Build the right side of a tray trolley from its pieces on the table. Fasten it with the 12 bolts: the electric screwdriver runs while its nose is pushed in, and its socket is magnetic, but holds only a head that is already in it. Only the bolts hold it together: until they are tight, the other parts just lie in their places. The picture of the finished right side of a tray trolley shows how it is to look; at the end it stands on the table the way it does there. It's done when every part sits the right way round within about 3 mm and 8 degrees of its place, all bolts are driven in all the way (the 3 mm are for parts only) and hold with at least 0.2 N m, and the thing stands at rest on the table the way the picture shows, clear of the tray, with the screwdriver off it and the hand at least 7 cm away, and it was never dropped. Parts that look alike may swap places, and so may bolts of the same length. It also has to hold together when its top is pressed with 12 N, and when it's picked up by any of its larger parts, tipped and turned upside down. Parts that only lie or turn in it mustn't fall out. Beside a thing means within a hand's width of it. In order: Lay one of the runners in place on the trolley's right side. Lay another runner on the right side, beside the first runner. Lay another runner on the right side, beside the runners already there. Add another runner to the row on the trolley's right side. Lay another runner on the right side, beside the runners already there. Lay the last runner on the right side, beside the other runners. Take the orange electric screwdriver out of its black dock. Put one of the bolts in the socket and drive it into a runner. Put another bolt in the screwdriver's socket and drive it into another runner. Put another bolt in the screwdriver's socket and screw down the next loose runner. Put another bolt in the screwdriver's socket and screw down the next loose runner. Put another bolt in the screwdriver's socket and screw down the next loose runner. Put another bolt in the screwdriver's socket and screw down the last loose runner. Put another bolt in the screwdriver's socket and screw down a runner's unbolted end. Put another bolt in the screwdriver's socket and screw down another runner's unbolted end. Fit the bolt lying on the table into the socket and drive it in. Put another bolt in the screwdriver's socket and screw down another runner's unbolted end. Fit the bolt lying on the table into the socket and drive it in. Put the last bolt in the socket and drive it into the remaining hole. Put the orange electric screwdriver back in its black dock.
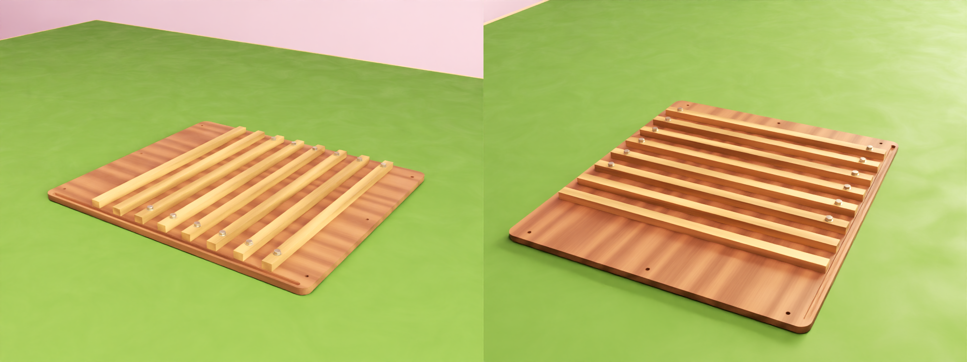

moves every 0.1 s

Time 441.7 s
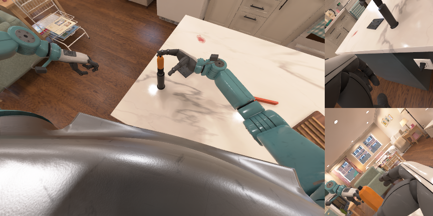C569 R502590337408500462462500592096t515487623i521606624m504606626e583587267 L409614343500600500409500458010t518471606i517435608m506456574e371535274 E515569

R465497485
R467499486
R474500489e494503500
R481500492
R489500496
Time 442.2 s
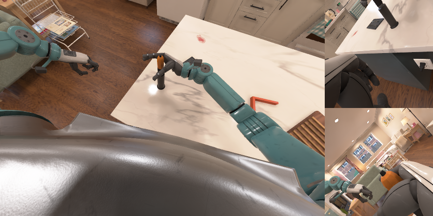C569 R488590331408500462462500592096t515487623i521606624m504606626e580590266 L409614343500600500409500458010t518471606i517435608m506456574e371535274 E515569

R494500497
R497500499
hold
hold
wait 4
Rt505503501i500498501
